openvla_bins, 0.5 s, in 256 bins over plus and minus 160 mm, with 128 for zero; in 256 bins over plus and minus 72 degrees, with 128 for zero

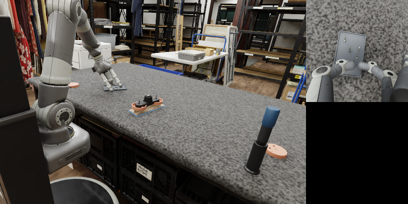R -270 -114 1206, 31 81 50, 45 34 -83, 5, tips 0 -16 158, 30 125 157, 0 13 160, -30 125 157. Base. Camera 427, 7 -92 -40

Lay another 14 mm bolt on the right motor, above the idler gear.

128 130 129 128 129 128 9 128 128 128 128 128 128 128 128 128 128 128 128 128 128 128
